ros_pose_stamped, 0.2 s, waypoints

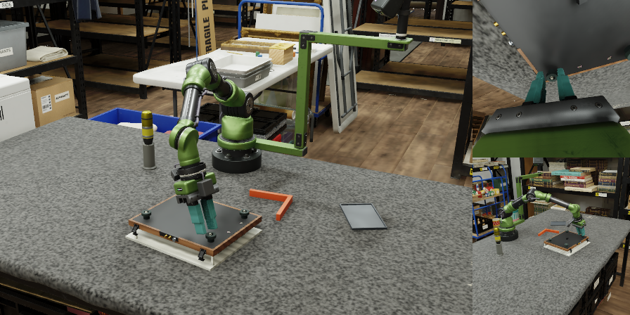R 568 199 81, 11 32 -94, -95 31 0, 26. Camera 1615 794 731, -84 -41 -36, -44 90 1
pose: {position: {x: 0.5679, y: 0.1989, z: 0.0807}, orientation: {x: -0.579, y: 0.797, z: 0.100, w: 0.141}}
gripper: {position: 0.0261}

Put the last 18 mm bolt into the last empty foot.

pose: {position: {x: 0.5680, y: 0.1997, z: 0.0816}, orientation: {x: -0.570, y: 0.804, z: 0.099, w: 0.141}}
